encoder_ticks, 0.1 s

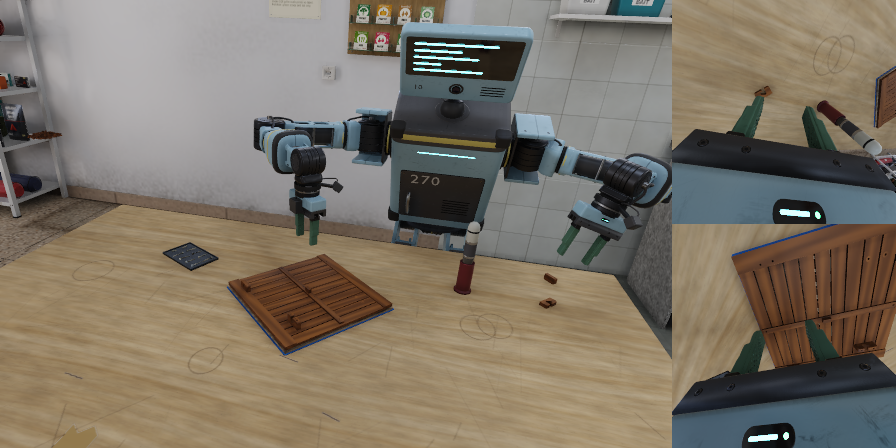R joints 126 64 -94 110 -88 90 -94, 483 -340 134, 1 0 -100, 66 76 0, 58. L joints 102 73 -59 115 101 -88 -131, 455 328 176, 8 -30 -95, 11 -94 31, 55. Torso joints 357. Base. Camera 1491 -34 646, -89 -20 -41, -24 97 4
3483,2775,975,3296,1049,3067,984,58,3203,2881,1371,3358,3194,1043,553,55,357,0,0,2048

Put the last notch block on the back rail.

3483,2774,976,3293,1053,3071,982,58,3184,2870,1361,3329,3232,1031,600,55,356,0,0,2048
